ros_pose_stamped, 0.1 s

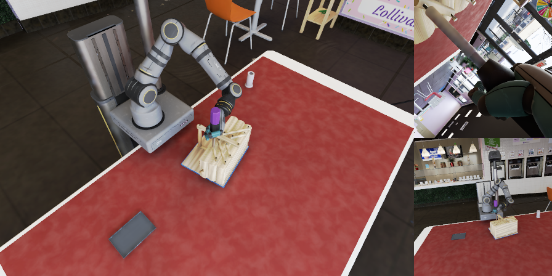R 389 9 265, -35 -93 -12, 94 -34 -9, 0, tips 31 55 86, 16 28 62, 5 28 61. Base. Camera 761 -390 946, -40 46 -79, 74 67 1
pose: {position: {x: 0.3891, y: 0.0090, z: 0.2645}, orientation: {x: 0.593, y: 0.455, z: -0.563, w: 0.354}}
gripper: {position: 0.0000}
thumb: {thumb_x: 0.0309, thumb_y: 0.0546, thumb_z: 0.0857}
index: {index_x: 0.0164, index_y: 0.0284, index_z: 0.0616}
middle: {middle_x: 0.0048, middle_y: 0.0276, middle_z: 0.0607}
base: {forward: 0.0000, left: 0.0000, turn_left: 0.000}

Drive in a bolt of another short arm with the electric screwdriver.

pose: {position: {x: 0.3887, y: 0.0090, z: 0.2642}, orientation: {x: 0.594, y: 0.456, z: -0.562, w: 0.353}}
thumb: {thumb_x: 0.0289, thumb_y: 0.0627, thumb_z: 0.0806}
index: {index_x: 0.0175, index_y: 0.0365, index_z: 0.0426}
middle: {middle_x: 0.0052, middle_y: 0.0376, middle_z: 0.0467}
base: {forward: 0.0002, left: -0.0001, turn_left: 0.000}
